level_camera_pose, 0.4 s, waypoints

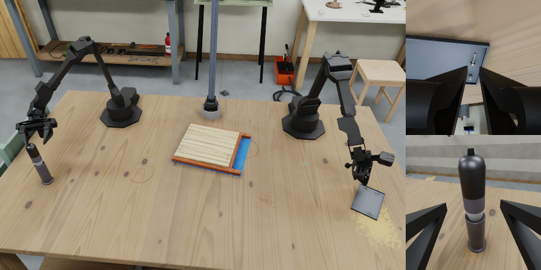R -666 840 895, 24 26 -94, -97 0 -25, 60. L 653 962 800, 42 88 -22, 51 -3 86, 13. Camera 1005, 0 66 75, 100 0 0
R334710474524526406403500475060 L663741450542588478551497586013

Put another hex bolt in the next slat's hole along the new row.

L674743443549584479551492586013
